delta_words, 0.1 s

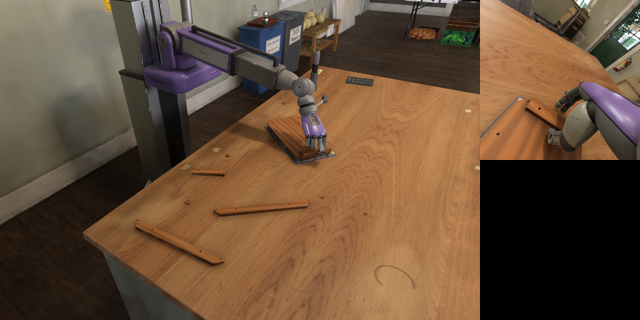R 271 655 992, 1 100 3, 29 2 -96, 42, tips 15 19 122, 24 76 123, 7 76 123, -9 31 78, -18 32 69. Base. Camera 698, -1 58 82, 100 2 0

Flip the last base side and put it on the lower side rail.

R right 1 up 8 open 1t500500501i500500500m500499500r500500500l500500502 B500500500
